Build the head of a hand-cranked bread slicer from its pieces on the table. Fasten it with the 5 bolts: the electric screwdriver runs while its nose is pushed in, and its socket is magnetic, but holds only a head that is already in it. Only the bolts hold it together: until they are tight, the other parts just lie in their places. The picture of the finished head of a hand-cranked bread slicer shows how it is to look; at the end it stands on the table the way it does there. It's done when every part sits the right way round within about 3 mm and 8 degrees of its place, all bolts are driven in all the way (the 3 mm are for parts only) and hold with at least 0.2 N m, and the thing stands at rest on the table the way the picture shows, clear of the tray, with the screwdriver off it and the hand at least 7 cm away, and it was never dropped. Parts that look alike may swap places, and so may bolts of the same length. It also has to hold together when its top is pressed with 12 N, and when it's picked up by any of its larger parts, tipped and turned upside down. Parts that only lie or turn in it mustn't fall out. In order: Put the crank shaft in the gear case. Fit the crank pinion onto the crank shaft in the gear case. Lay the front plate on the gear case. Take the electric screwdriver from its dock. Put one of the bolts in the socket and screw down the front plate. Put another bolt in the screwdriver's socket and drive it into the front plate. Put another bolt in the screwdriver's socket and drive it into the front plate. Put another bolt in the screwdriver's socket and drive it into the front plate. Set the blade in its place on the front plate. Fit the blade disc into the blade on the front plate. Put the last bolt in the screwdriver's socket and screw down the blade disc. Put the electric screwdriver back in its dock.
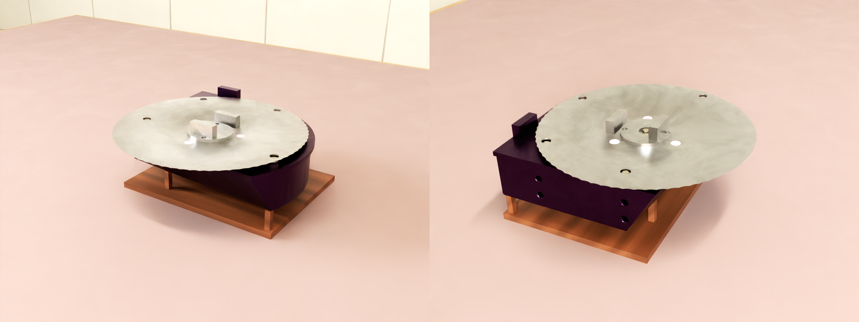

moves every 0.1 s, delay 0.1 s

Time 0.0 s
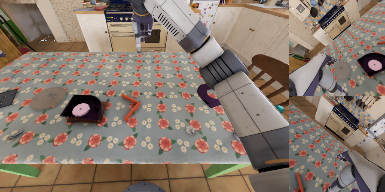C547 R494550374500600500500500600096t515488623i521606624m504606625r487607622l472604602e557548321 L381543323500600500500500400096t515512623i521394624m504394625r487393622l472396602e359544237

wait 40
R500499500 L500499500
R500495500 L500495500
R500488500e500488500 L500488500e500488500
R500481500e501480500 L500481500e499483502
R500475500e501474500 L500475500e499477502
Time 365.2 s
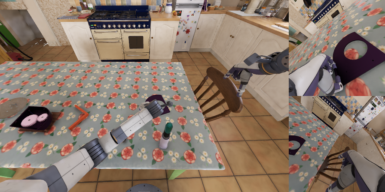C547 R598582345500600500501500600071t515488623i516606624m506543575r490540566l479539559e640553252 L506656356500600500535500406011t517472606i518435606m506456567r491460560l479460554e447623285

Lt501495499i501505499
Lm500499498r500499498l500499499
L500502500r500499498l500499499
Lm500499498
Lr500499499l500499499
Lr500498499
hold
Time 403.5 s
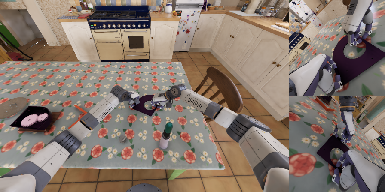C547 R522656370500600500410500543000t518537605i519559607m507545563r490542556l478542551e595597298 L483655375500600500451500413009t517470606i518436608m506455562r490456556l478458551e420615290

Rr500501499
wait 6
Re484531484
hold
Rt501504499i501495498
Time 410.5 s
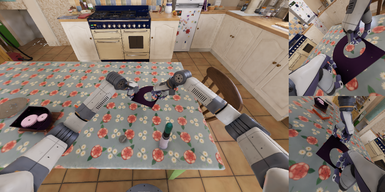C547 R522632370500600500410500543000t518538606i519558608m507544566r490542559l478541554e594597299 L482632375500600500451500413009t519469607i518436608m506455562r490456556l478458551e418608295

hold
L499499500
hold
hold
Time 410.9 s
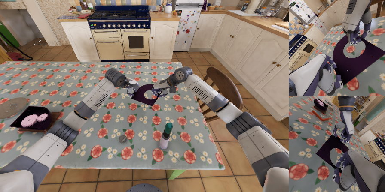C547 R522629370500600500410500543000t517538606i518558608m507544566r490542559l478541554e594596299 L482629375500600500451500413009t519469607i518436608m506455562r490456556l478458551e418607296

L499500500i503516491
hold
R501497500 L499497500e498495500
R501491500e502490499 L499490500e498489500
R500483500e502482499 L499481500e498481500
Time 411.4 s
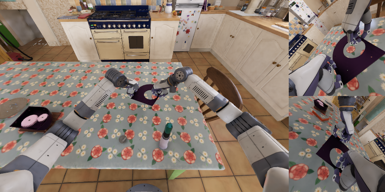C547 R522629370500600500410500543000t517538606i518558608m507544566r490542559l478541554e594596299 L482629375500600500451500413009t519469607i518436608m506455562r490456556l478458551e418608296

R500476500e501476499 L499475500e499475500
R501471500e501471499 L499470500t500484491e499470499
R501469500e501468499 L499468500e500468499
R501468500e500466498 L499467500e500465498
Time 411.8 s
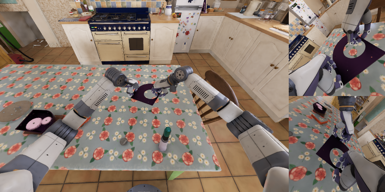C547 R522628370500600500410500543000t517538606i518558608m507544566r490542559l478541554e595596300 L482627375500600500451500413009t519469607i518436608m506455562r490456556l478458551e417608297

R501469500e499466497 L499468500e501465496
R501472500e497469495 L499471500e502467494
R501477500e496473494 L499476500e503470493
R500483500e496479494 L499483500e503476493
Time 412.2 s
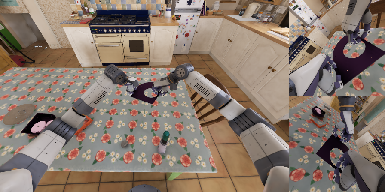C547 R522625370500600500410500543000t517538606i518558608m507544566r490542559l478541554e596594301 L482624375500600500451500413009t519469607i518436608m506455562r490456556l478458551e417606298

R500492500e496487494 L499491500e503485493
Ri501495497
hold
hold
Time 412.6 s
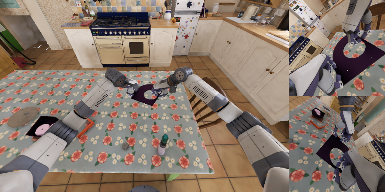C547 R522629370500600500410500543000t517538606i518558608m507544566r490542559l478541554e595595300 L482628375500600500451500413009t519469607i518436608m506455562r490456556l478458551e418607297

hold
R501499500
hold
L499499500
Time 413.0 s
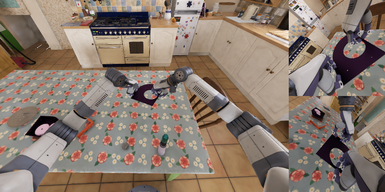C547 R522629370500600500410500543000t517538606i518558608m507544566r490542559l478541554e595595299 L482628375500600500451500413009t519469607i518436608m506455562r490456556l478458551e418607296

Lt499484491 B500503500
B501509500
B501517500
B500524500
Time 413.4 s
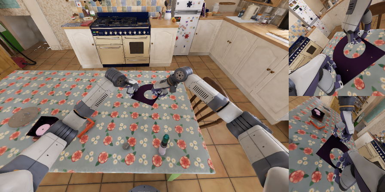C547 R521629370500600500410500543000t517538606i518558608m507544566r490542559l478541554e594595300 L482628375500600500451500413009t519469607i518436608m506455562r490456556l478458551e417607296

B500531500
B500537500
B500543499
Rt501502499 B500549499
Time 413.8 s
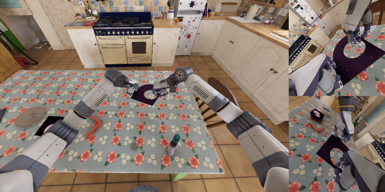C547 R522629370500600500410500543000t517538606i518558608m507544566r490542559l478541554e596595300 L482628375500600500451500413008t518469607i518436608m506455562r490456556l478458551e420607297

B501554500
B501559500
B500562499
B500566499
